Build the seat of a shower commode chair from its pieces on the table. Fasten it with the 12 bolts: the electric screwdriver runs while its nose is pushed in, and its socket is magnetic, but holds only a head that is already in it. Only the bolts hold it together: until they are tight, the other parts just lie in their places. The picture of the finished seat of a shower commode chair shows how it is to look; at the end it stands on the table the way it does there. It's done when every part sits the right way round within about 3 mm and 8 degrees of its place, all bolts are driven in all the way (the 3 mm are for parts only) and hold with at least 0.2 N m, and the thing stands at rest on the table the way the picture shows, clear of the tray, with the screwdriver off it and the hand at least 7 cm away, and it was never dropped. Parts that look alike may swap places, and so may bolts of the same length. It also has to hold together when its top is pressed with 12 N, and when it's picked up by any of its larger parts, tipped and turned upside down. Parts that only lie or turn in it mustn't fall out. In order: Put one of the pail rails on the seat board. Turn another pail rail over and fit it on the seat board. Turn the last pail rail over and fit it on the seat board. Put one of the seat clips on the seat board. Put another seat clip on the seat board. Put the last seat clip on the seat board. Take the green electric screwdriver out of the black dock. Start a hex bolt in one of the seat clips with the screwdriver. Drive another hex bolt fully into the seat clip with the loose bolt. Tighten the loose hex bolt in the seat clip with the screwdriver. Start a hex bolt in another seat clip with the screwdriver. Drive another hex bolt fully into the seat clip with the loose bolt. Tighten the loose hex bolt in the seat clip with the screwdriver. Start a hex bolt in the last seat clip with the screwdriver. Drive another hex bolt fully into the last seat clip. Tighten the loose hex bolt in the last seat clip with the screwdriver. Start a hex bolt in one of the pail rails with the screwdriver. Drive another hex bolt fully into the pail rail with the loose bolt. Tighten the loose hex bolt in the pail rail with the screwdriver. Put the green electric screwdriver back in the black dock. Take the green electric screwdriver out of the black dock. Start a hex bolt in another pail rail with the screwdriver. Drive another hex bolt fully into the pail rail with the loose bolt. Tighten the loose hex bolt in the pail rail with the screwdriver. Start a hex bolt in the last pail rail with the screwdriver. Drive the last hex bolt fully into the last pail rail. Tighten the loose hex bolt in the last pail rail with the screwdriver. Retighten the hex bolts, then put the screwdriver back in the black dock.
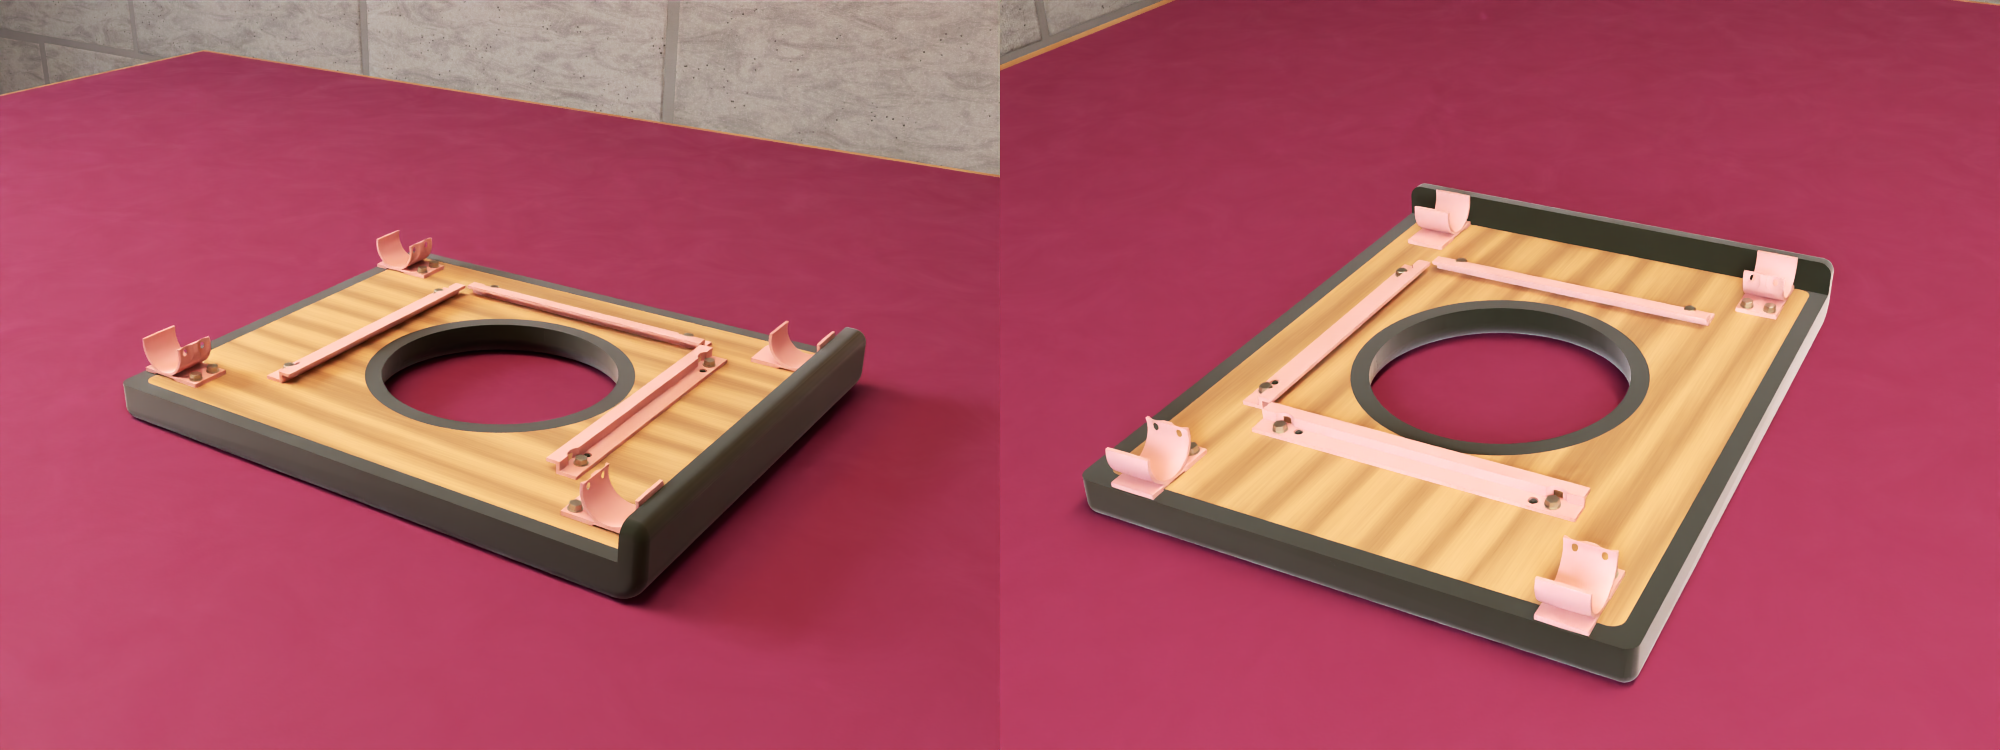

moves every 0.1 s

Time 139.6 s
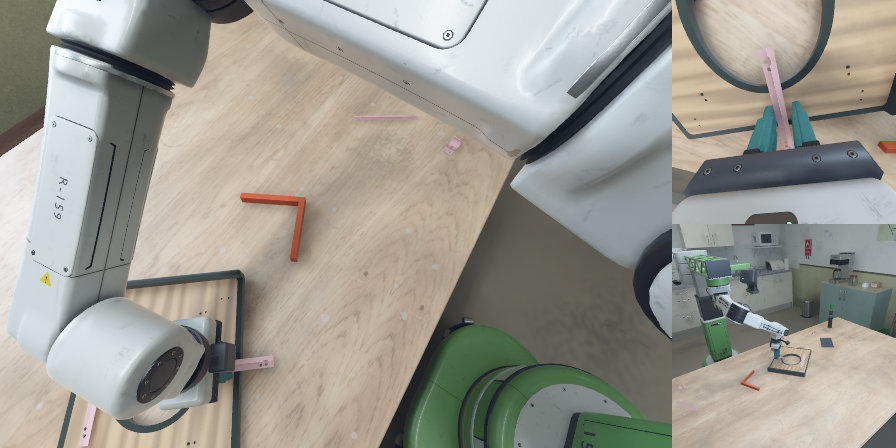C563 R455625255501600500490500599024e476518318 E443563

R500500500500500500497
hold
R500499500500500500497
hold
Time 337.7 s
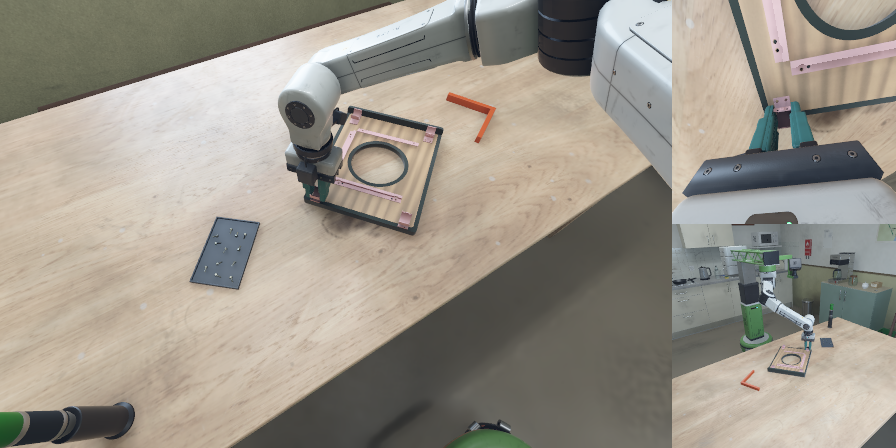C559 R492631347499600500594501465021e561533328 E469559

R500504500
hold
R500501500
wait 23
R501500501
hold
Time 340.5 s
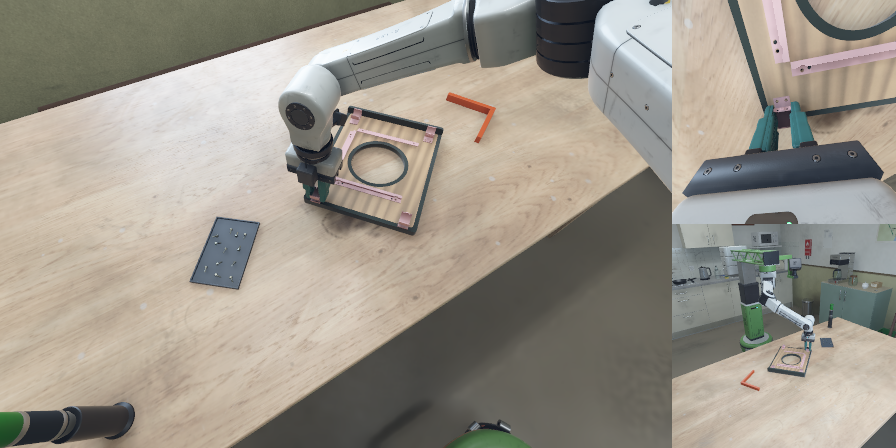C559 R492632347499600500594501465021e561534328 E469559

R501500501500501500500
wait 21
R500500500500500500514
R500500500500500500507
hold
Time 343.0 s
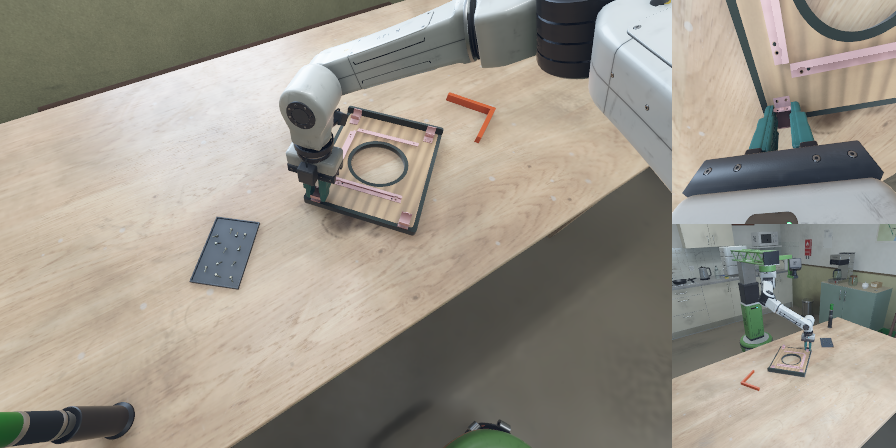C559 R492632347499600500593501464021e561534328 E469559

hold
hold
hold
hold
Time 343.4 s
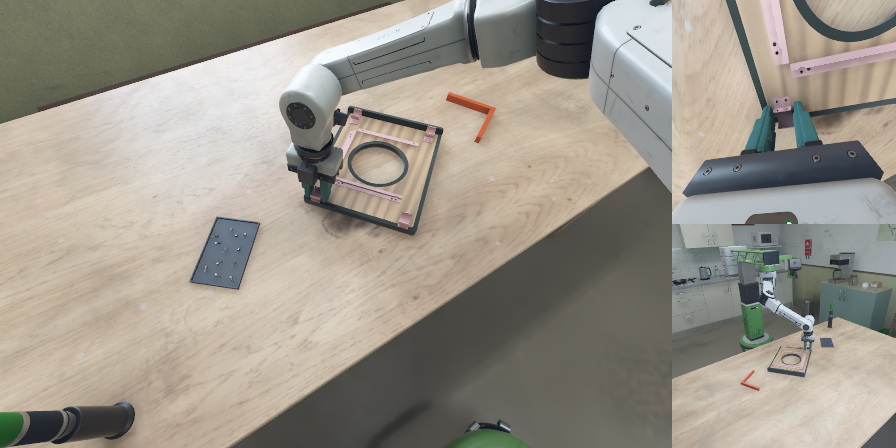C559 R492632347499600500593501464028e561534328 E469559

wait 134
R500496500
R500491500
R500481500
R500470500
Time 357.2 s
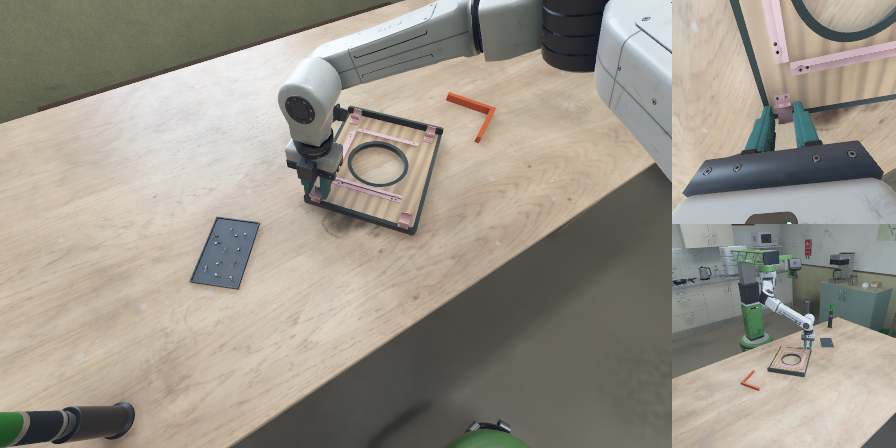C559 R492628347499600500593501465028e562531328 E469559

R500460500
R500456500
R500454500
R499453501500500500532
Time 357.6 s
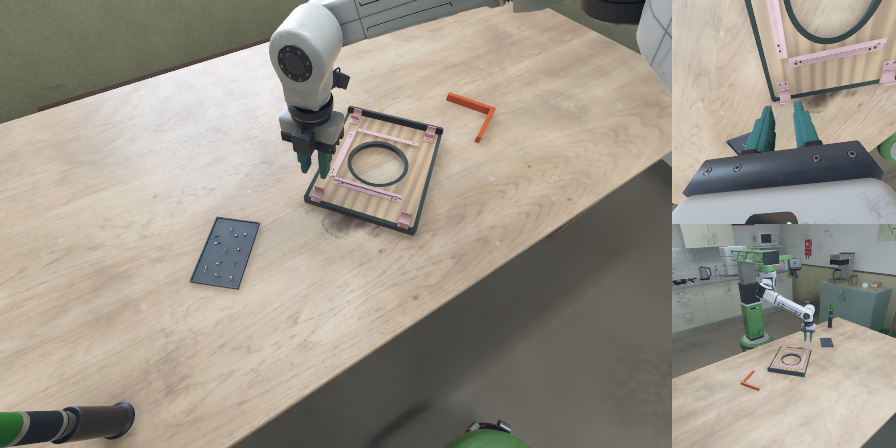C559 R492610347499600501593501465028e565520327 E469559

R497452497500498500500
R495452491499495500500
R489452482499488500500
R482452474500481500500
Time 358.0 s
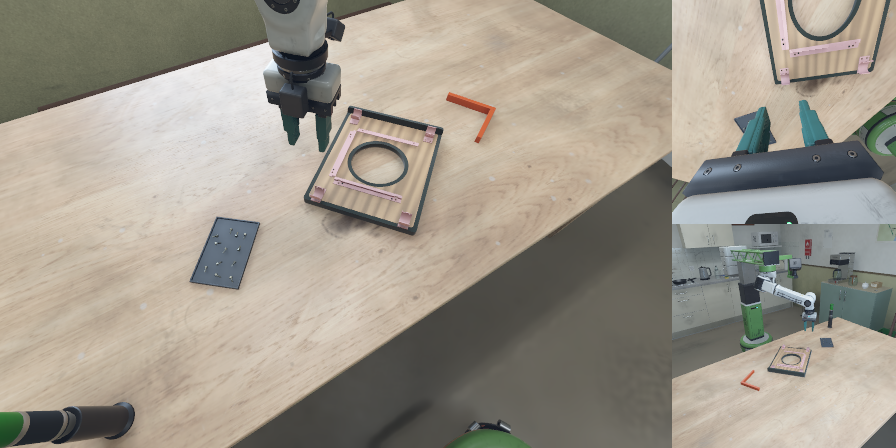C559 R489590344499600500596501473047e566508326 E469559

R475455465500475499500
R470460459500471499500
R468471456500468500500
R470482456500468500500
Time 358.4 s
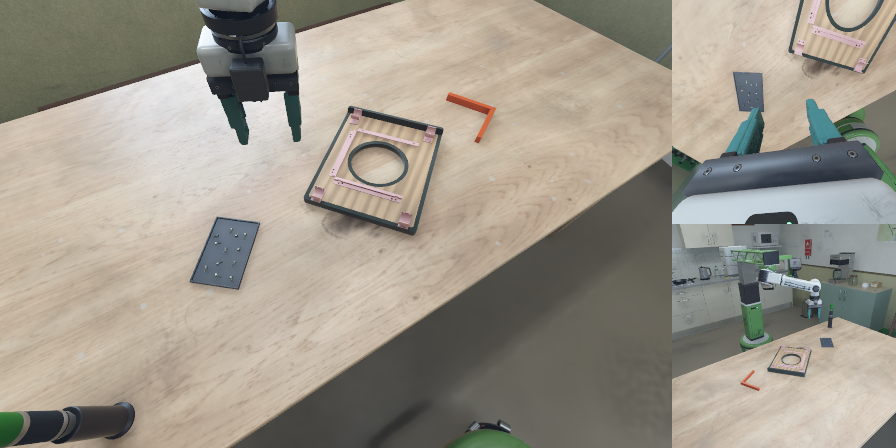C559 R477573327499600500599501514060e558499324 E469559

R470491457499468499500
R470496457499468499500
R469499457500468500500
R469499457500468500500
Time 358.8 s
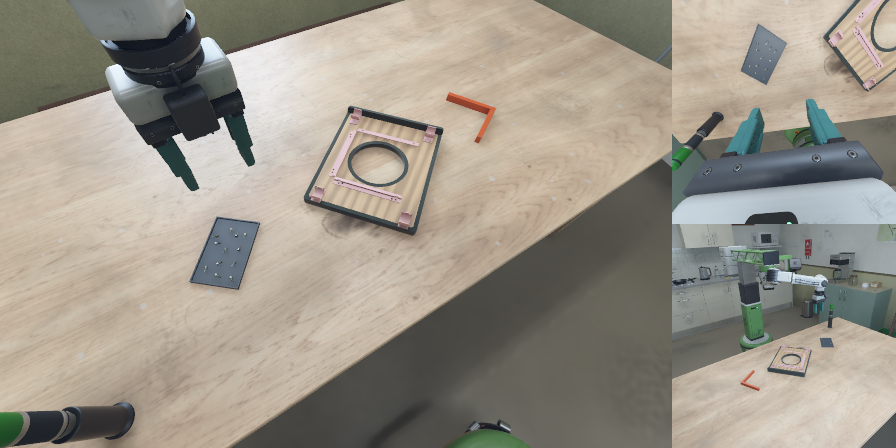C559 R464571309500600500582500558060e544499323 E469559

R469499457500468500500
R470499457500468500500
R469498456500469500500
R468498456499469500500
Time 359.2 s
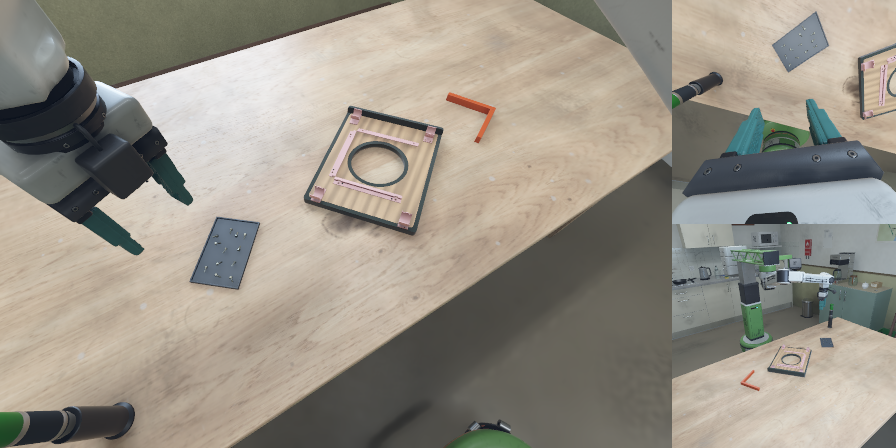C559 R451570291501600500546500589060e527501319 E469559

R468499456499468500500
R469499456500468500500
R469498456500468500500
R468498457500468500500
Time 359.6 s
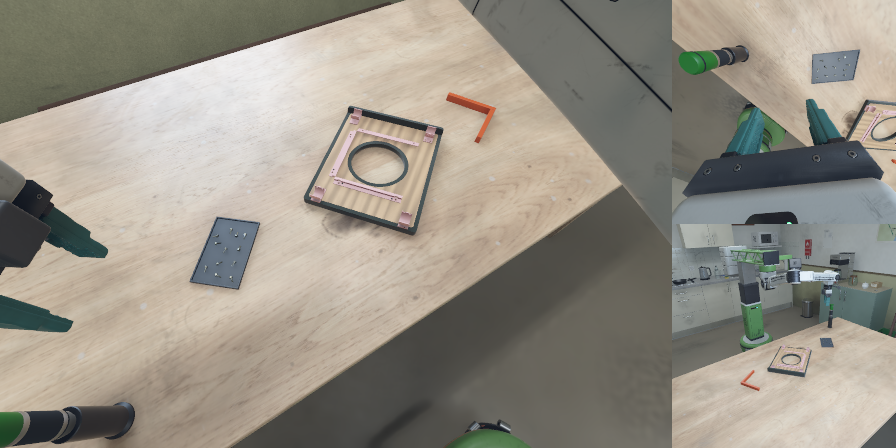C559 R437570272501600500500500600060e509504311 E469559

R468498458500468501500
R468498457500468501500
R470499459500470500500
R473500463500473500500
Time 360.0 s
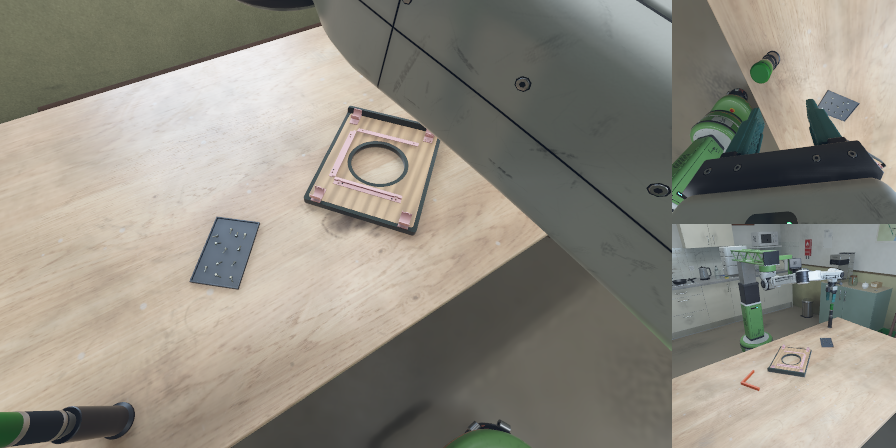C559 R424569254502600500455501589060e492507299 E469559

R480500473499480500500
R488499482499487501500
R494499491500493501500
hold
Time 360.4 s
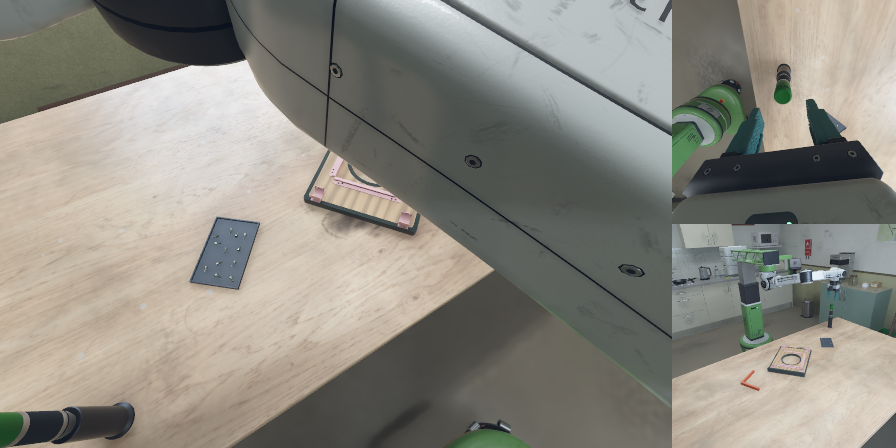C559 R418569246501600500436501577060e486508292 E469559

hold
hold
hold
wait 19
R500502499
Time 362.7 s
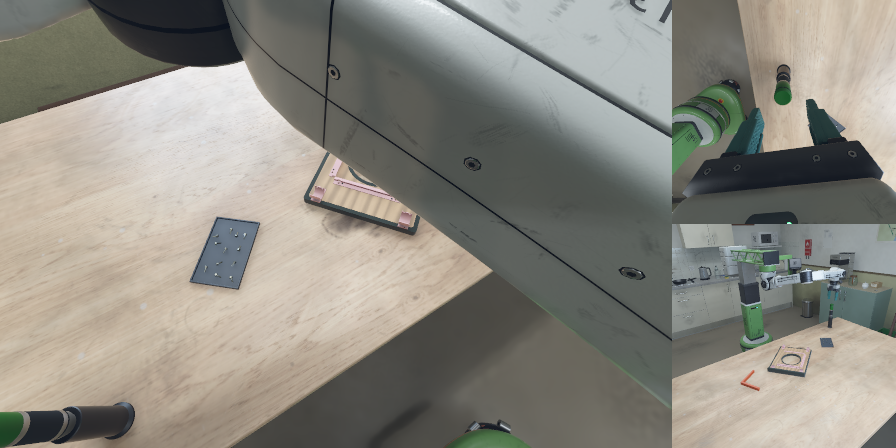C559 R418569246501600500436501577060e486508292 E469559

R500508499
R500514498500500500486
R501519498
R501521498
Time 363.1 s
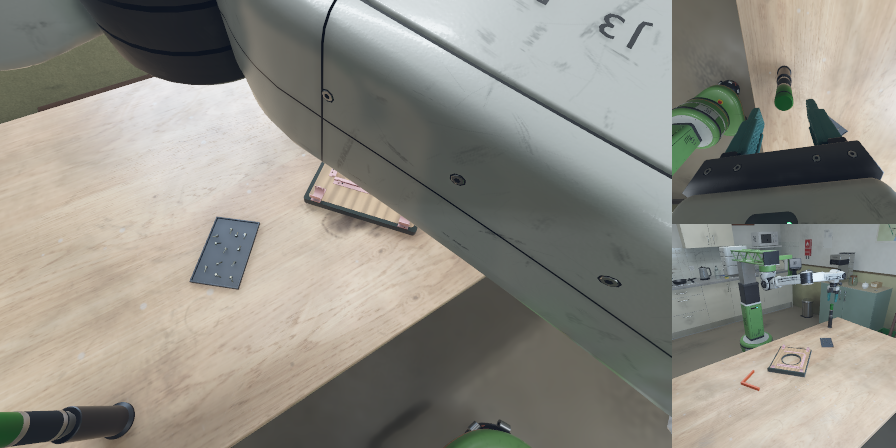C559 R418574245501600500436501577060e485511292 E469559

R500520500
R500519500
R500523501
R500527501
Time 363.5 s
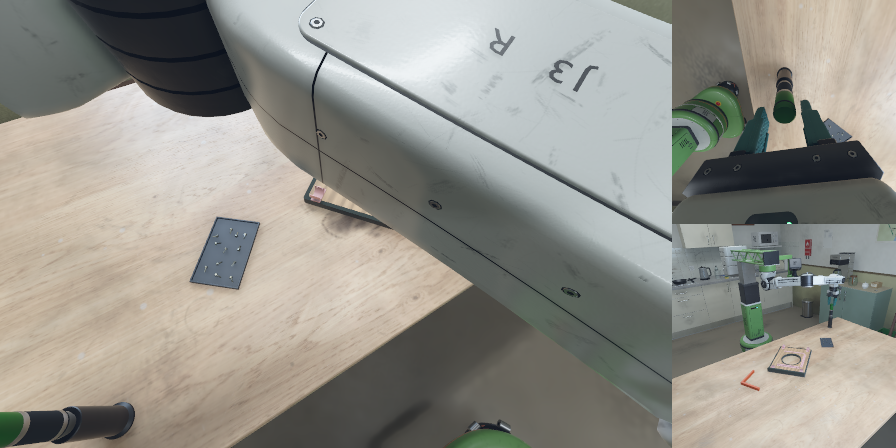C559 R417584245501600500436501577046e484516292 E469559

R500528500
R501527499
R500525500
R500522500
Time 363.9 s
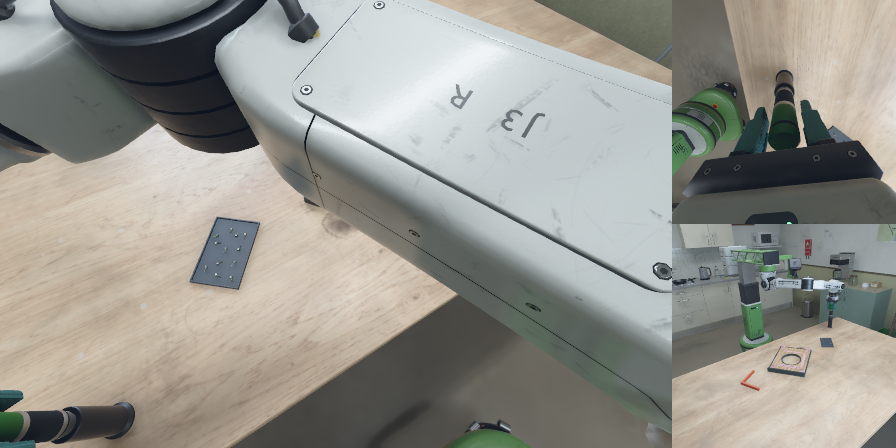C559 R418596245501600500436501577046e484523292 E469559

R500515499
R501509499
hold
R500501500
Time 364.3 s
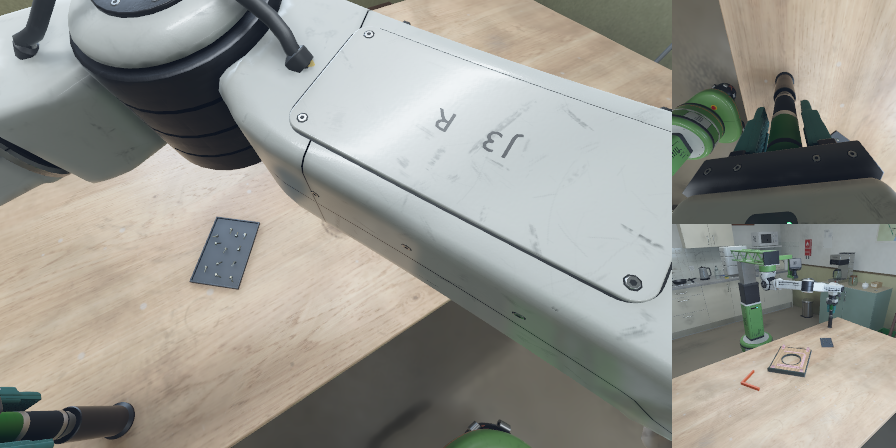C559 R418600245501600500436501577046e483525292 E469559

R500500500500500500460
R500499500500500500460
R500499500500500500460
hold
hold
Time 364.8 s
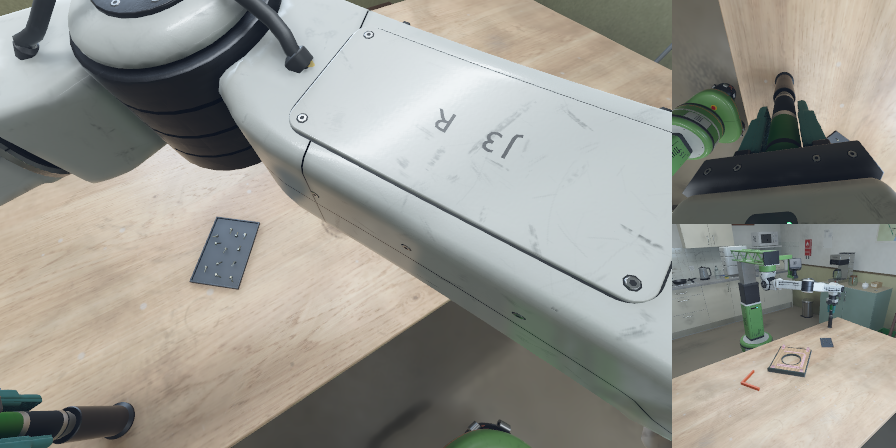C559 R417600245501600500436501577034e483525292 E469559

R500500499500500500462
hold
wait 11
R501499499
R501496499
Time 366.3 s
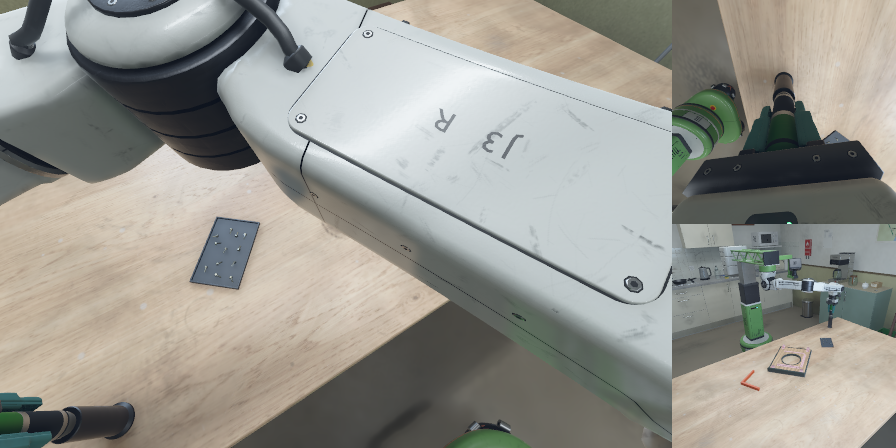C559 R417600245501600500436500577031e483525291 E469559

R501492499
R500482499
R500473500
R500467501
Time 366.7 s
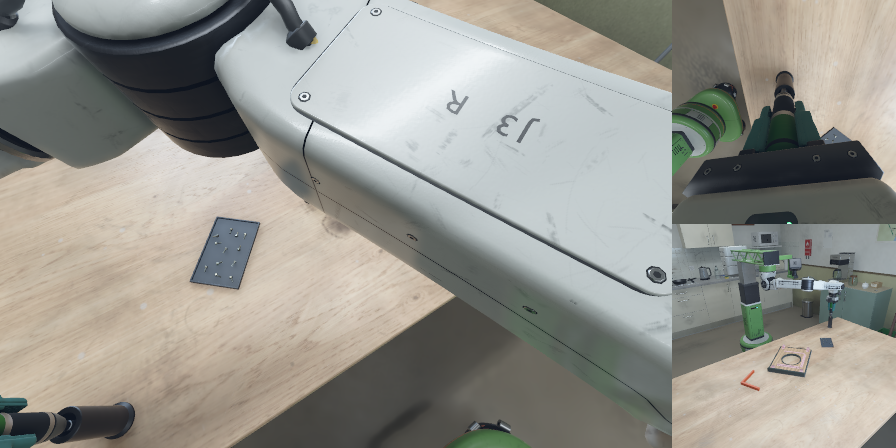C559 R418594245501600500436501577031e484522292 E469559

R500464501
R501463501
R500463500
R500465500
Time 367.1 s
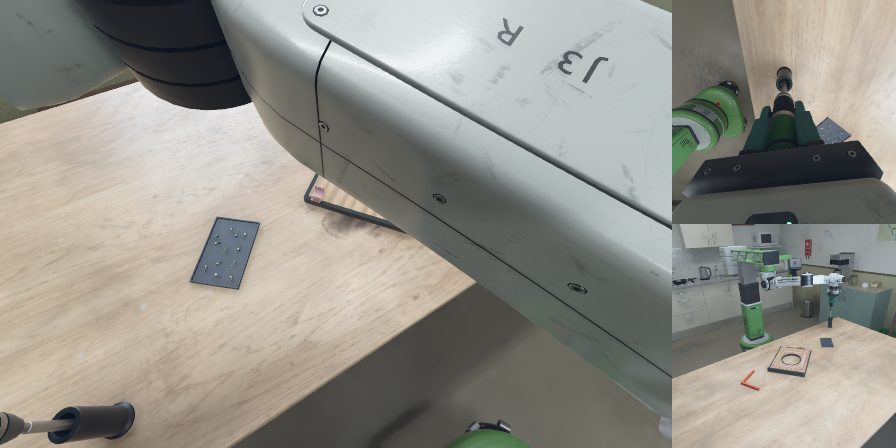C559 R418579245501600500436501577031e485514292 E469559

R500468500
R500475501
R500484500
R499492499
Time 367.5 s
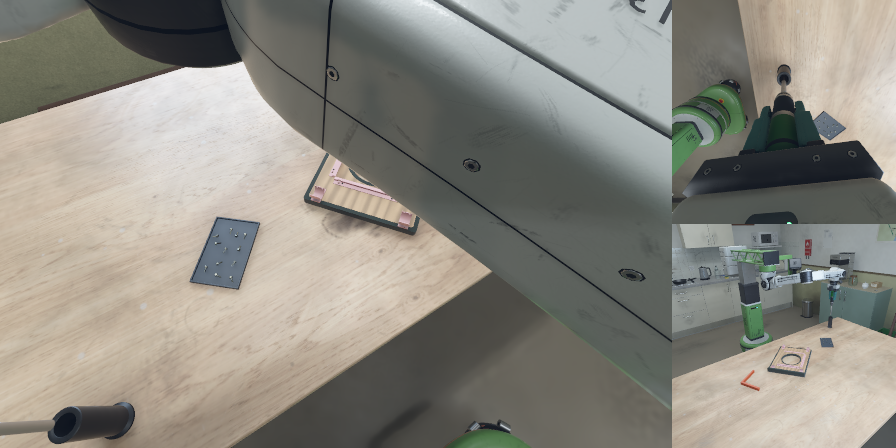C559 R418569245501600500436501577031e486508292 E469559

R500497499
hold
hold
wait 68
R502498504500502500500
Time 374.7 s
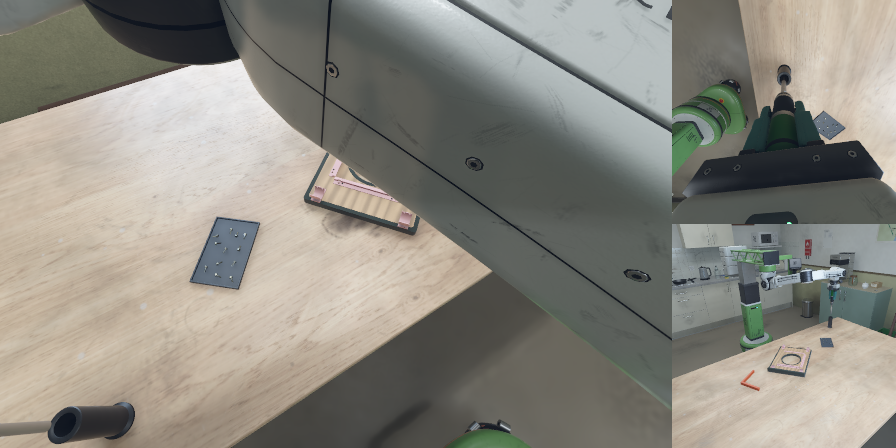C559 R417568245501600500436501577031e486508291 E469559

R505498510500504500500
R510498521500507500500
R515499532500511500500
R519498542500514500500
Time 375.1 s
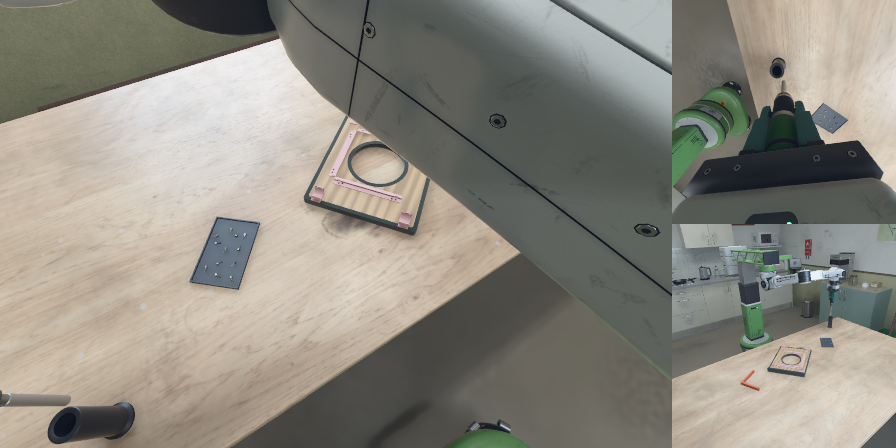C559 R421568254501600500445501583031e491507298 E469559

R521498548500516500500
R523498551500517499500
R525498551500518499500
R525498550500518500500
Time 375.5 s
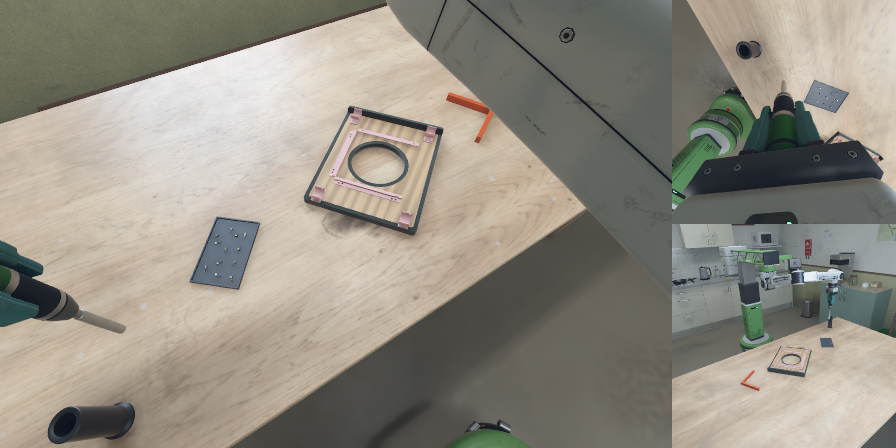C559 R431568275501600499467501594031e505506309 E469559

R524498551500517500500
R524498551500517499500
R524498550500517499500
R524500550500517500500
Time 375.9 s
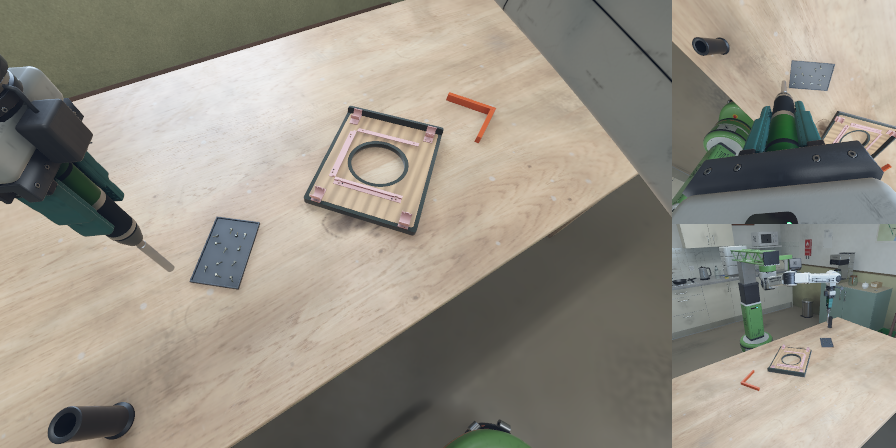C559 R441567296502600499492501600031e520505318 E469559

R524503549501517500500
R520509542501514500500
R515515532500511500500
R509524520500507500500
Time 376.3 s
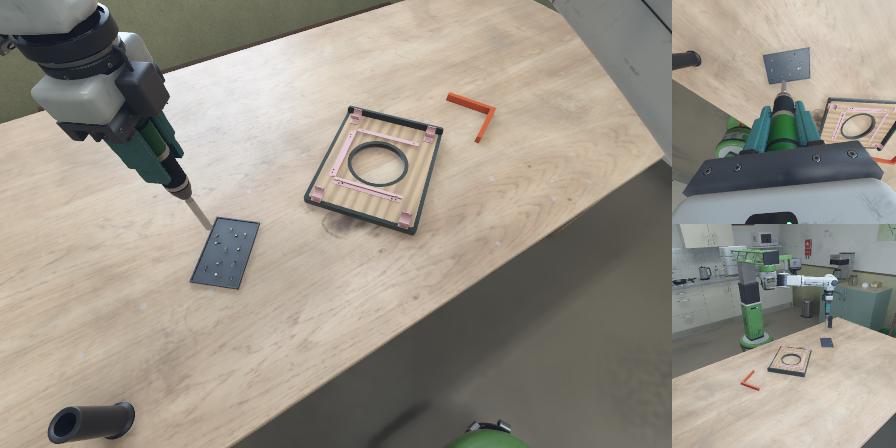C559 R450572314501600499513501599031e531507322 E469559

R504530509
R500530502
R499527501
R499520500
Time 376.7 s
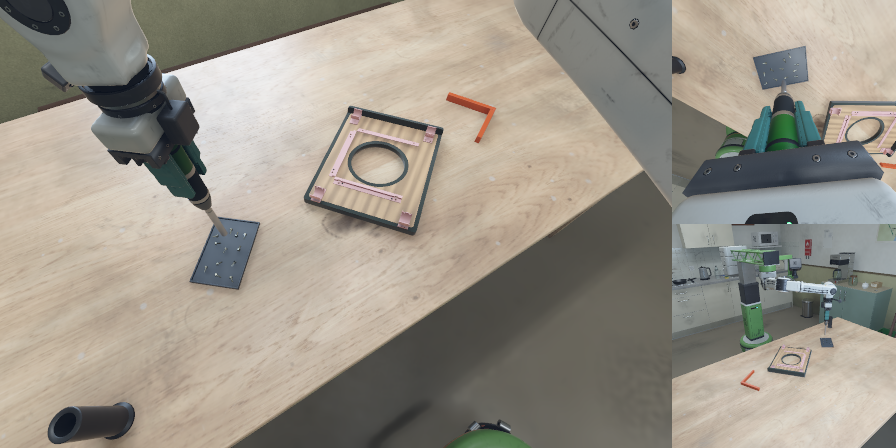C559 R451584317501600499516501599031e531514323 E469559

R500513499
R500505499
hold
hold
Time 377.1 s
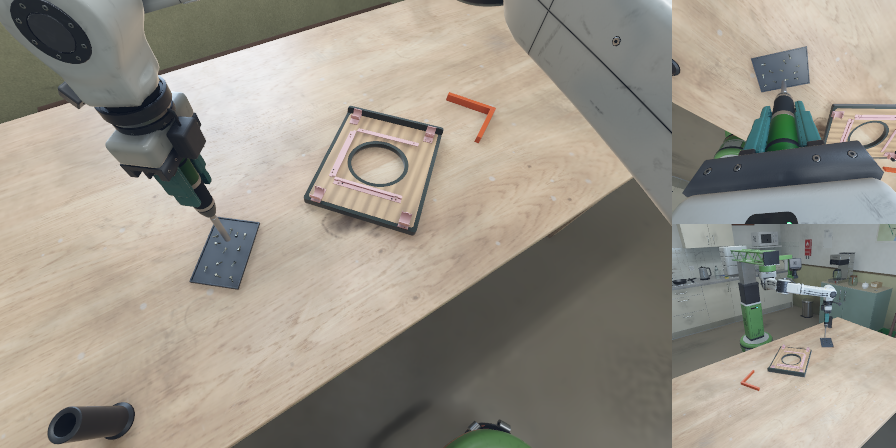C559 R450588317501600499516501599031e531516324 E469559

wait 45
R500499499
R498501498
R495503497
R492506496
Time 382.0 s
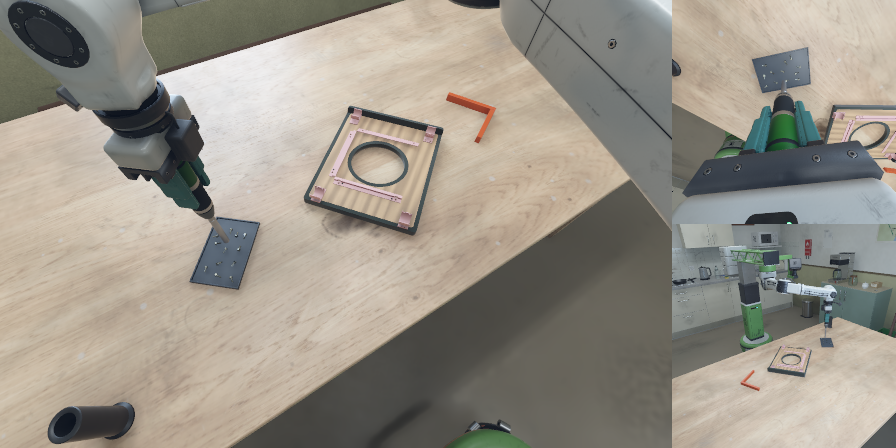C559 R449589316501600499516501599031e530517323 E469559

R489509494
R486512492
R484514490
R484513492
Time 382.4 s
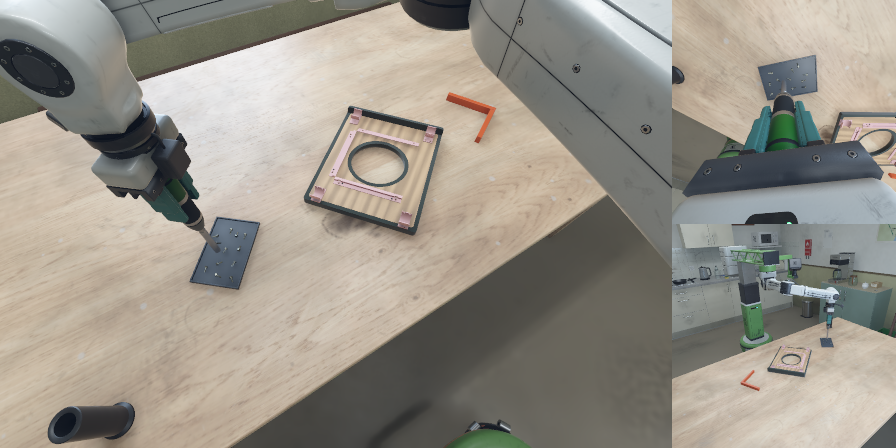C559 R444594313501600499516501599031e524520322 E469559

R485510493
R489507495
R493504497
hold
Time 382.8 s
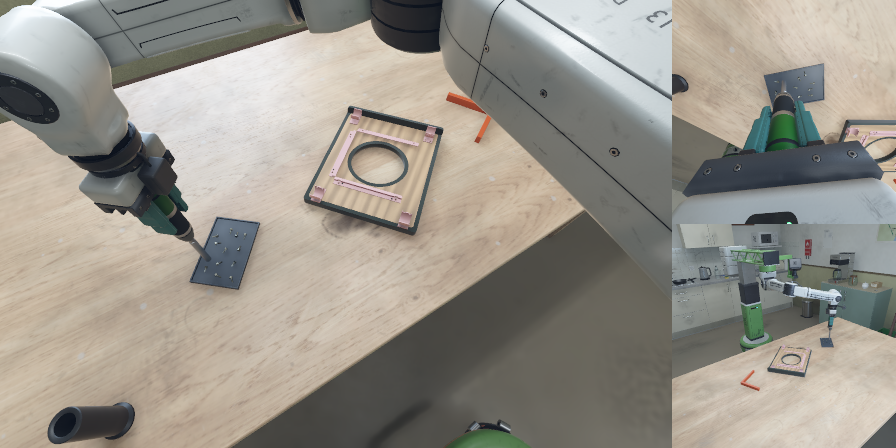C559 R439598311501600499516501599031e519523320 E469559

hold
hold
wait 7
R500499500
R500500500
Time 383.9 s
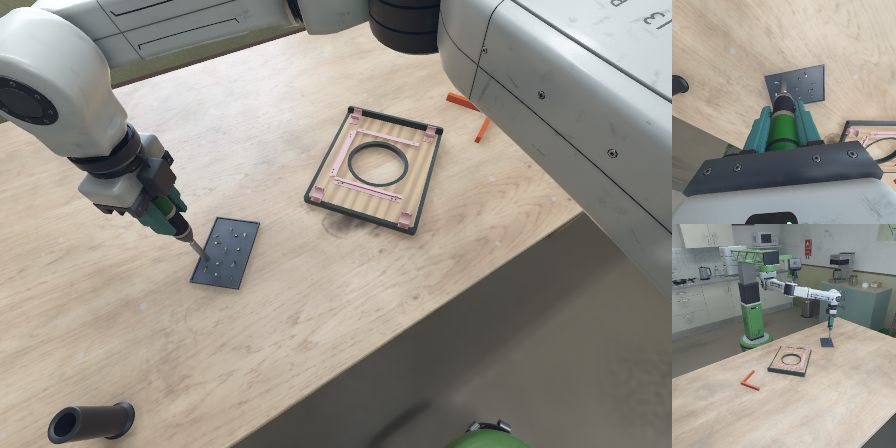C559 R439598311501600499516501599031e518523319 E469559

R500501500
R500502499
R500502499
R500502500
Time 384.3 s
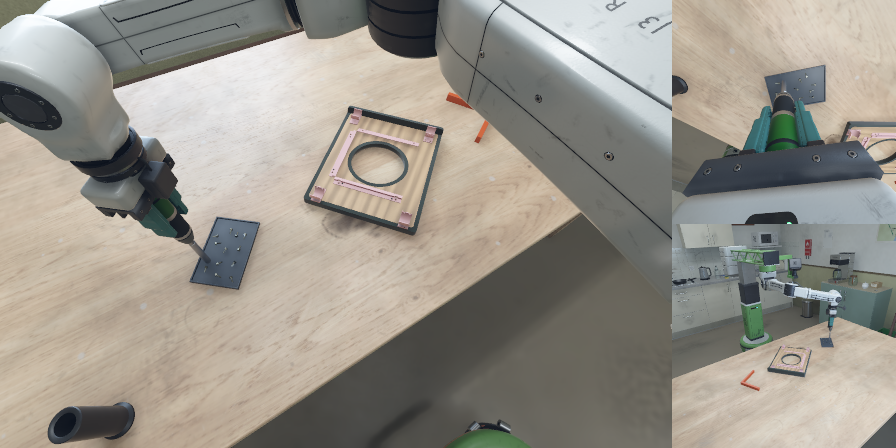C559 R438600311501600499516501599031e518524319 E469559

R501502500
R501503500
R500503500
R500502500
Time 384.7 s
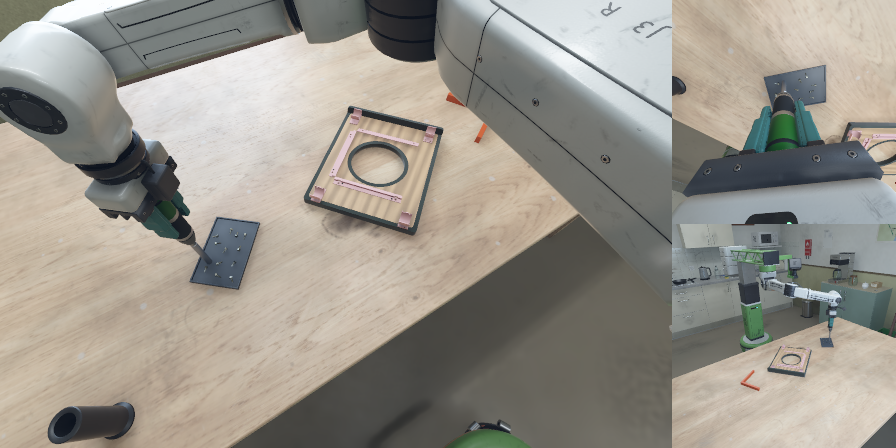C559 R438601311501600499516501599031e518525319 E469559

R500499499
hold
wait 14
R500497500
R500490500500499500500
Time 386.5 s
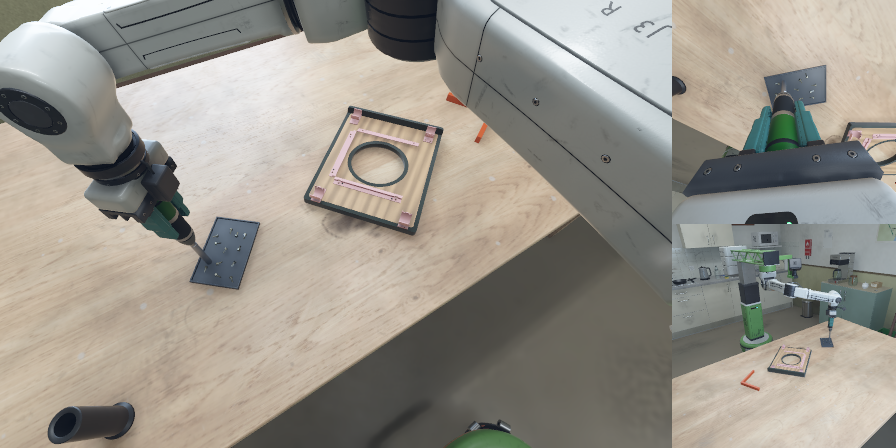C559 R439601311501600499516501599031e518524319 E469559

R500484500500496500500
R500485499500488500500
R499490500500480500500
R499494500500472500500
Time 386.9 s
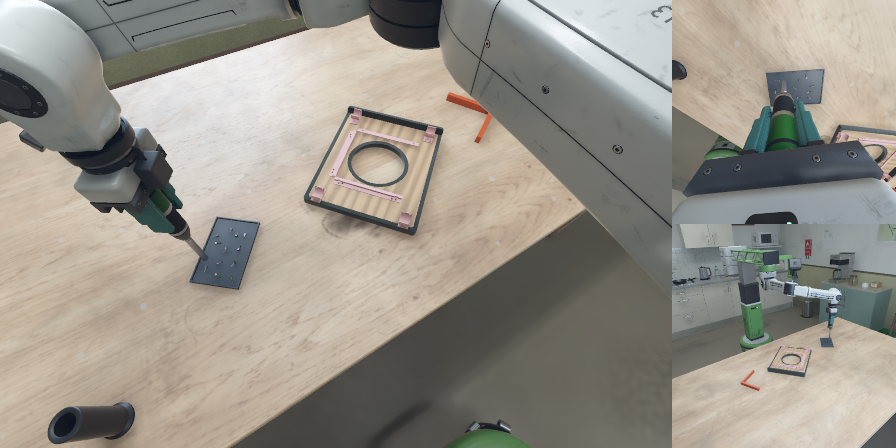C559 R438596311501600499499501600031e518522319 E469559

R499497500500467500500
R498499500500464500500
R498499500500464500500
R498499499500464500500
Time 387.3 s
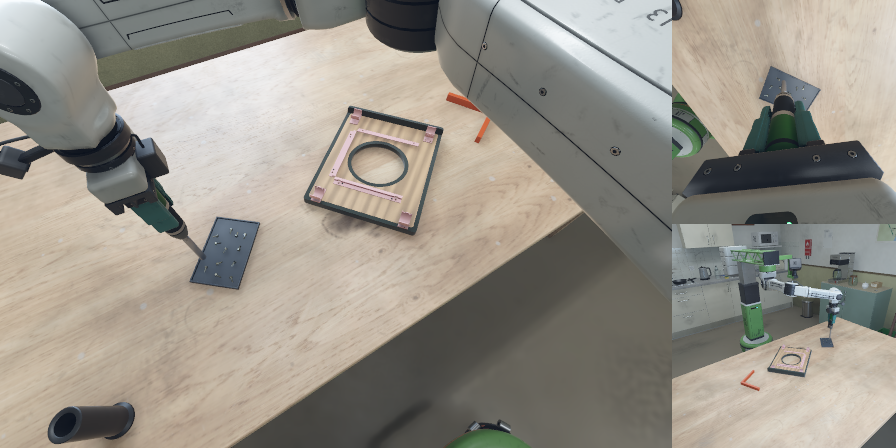C559 R438595311502600500450501587031e518523319 E469559

R498498499500464500500
R498498500500464500500
R498498500500464500500
R498499499500463500500
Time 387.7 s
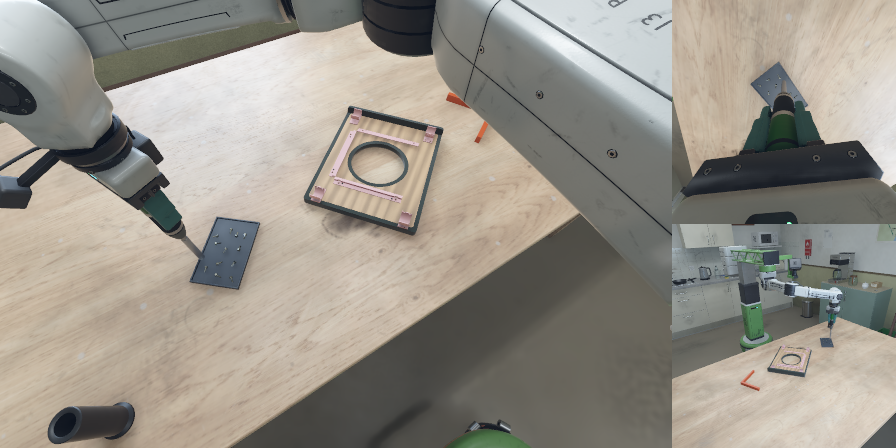C559 R437595310501600500413501550031e517523319 E469559

R498499499500463500500
R498499499500464500500
R498499499500464500500
R498498499500463500500
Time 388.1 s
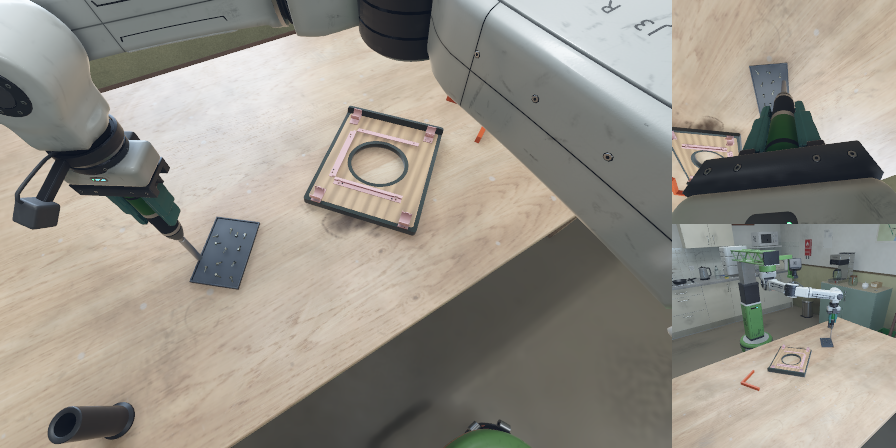C559 R436595310501600501400501498031e517524319 E469559

R498498500500463500500
R498498499500464500500
R498498499500465500500
R499498499500467500500
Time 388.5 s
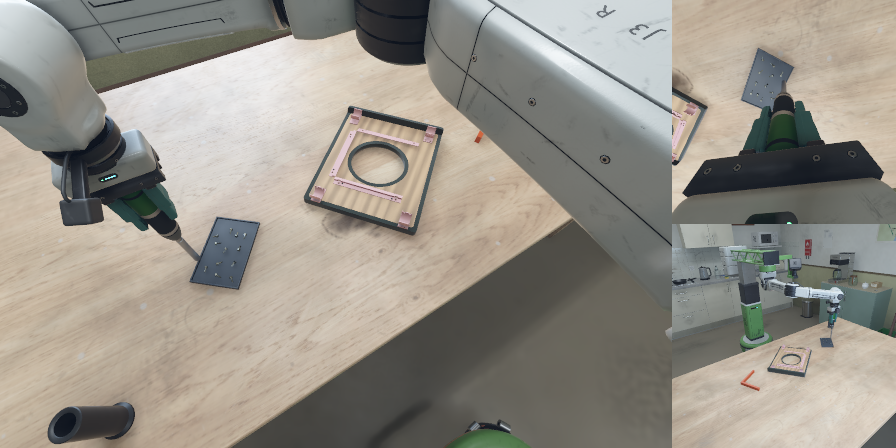C559 R435595310500600501415500447031e516525318 E469559

R499499500500471500500
R499499500500479500500
R499499499500487500500
R500499499500494500500
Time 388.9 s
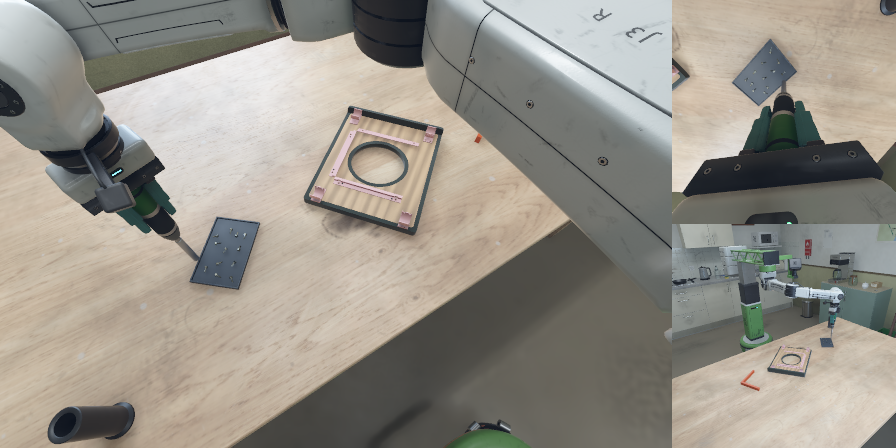C559 R434595309500600501437500423031e516525318 E469559

hold
hold
hold
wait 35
R502501499
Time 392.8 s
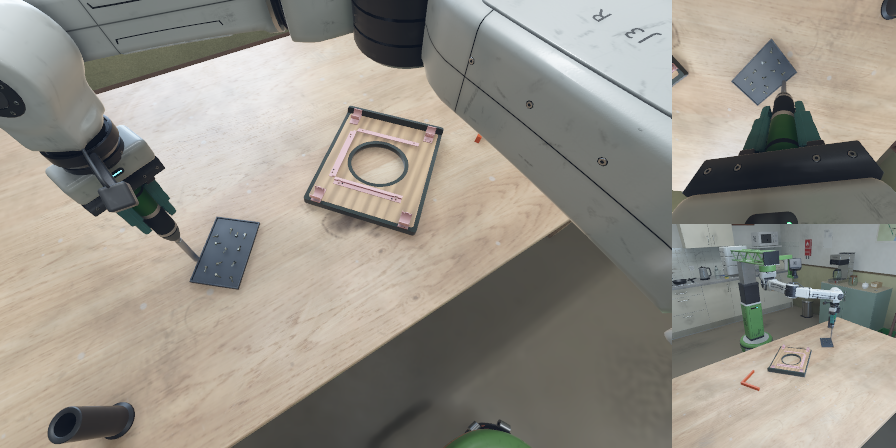C559 R434595309500600501438500422031e516525318 E469559

R505503497
R507505495
R508506494
R506506496
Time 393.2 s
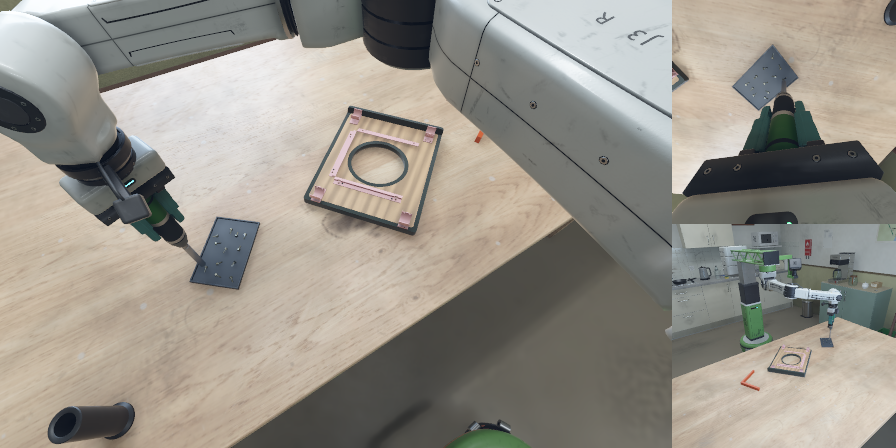C559 R437598307500600501438500422031e518526319 E469559

R503505498
R501503500
R500502500500501500500
R500500499500507500500
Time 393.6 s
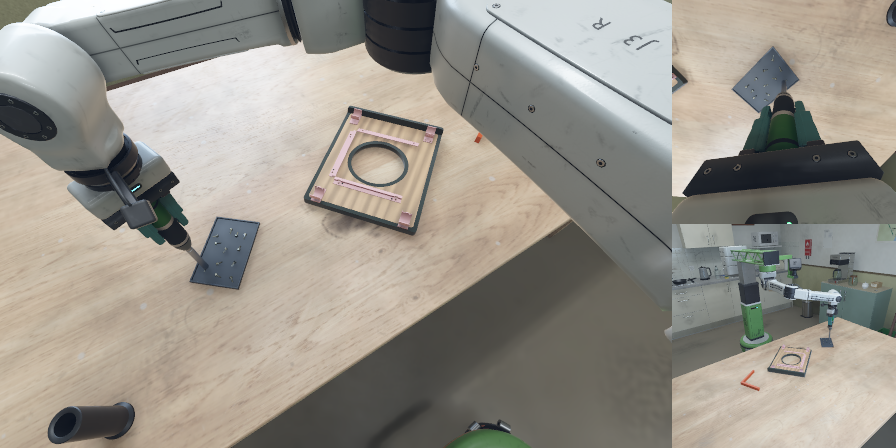C559 R438600307500600500436500423031e518527320 E469559

R500500498500515500500
R502500496500524500500
R503500495500532500500
R503500495500537500500
